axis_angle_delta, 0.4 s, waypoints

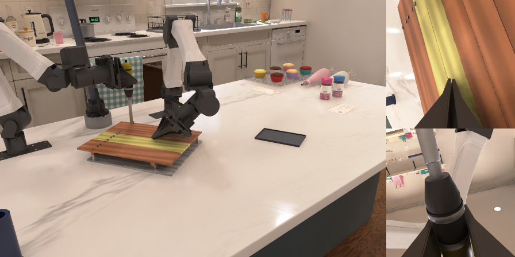R 179 68 953, -8 100 2, -100 -8 1, 31. L 353 44 814, -20 -76 -61, 16 59 -79, 2. Camera 1176 -420 1209, -75 55 -37, 60 80 -3

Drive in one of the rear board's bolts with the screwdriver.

right position: 0.1 0.0 -0.2; rotation: 0.94 0.14 -0.31 0.7; gripper: 2.1
left position: 0.0 0.0 0.0; rotation: 0.99 -0.15 -0.05 0.1
